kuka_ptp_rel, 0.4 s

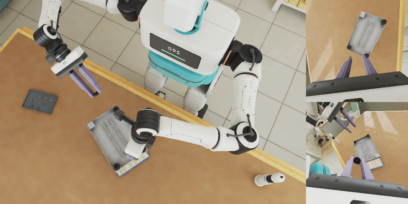R joints 72 85 -57 119 -48 64 -3, 397 -197 282, 20 78 -60, 63 -57 -53, 28. L joints 100 19 -73 85 -90 99 -18, 515 40 278, 20 -13 -97, -98 -11 -19, 42. Torso joints 299. Base. Camera 624 176 1220, -30 -16 -94, -49 87 0

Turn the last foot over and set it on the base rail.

R: PTP_REL {A1 5.48, A2 -15.75, A3 -3.41, A4 -9.41, A5 9.36, A6 0.57, A7 -7.17}
R: GRIP(25.2)
L: PTP_REL {A1 -10.16, A2 22.33, A3 14.52, A4 25.02, A5 6.13, A6 -17.04, A7 -23.58}
SET_torso({t1 -2.8})
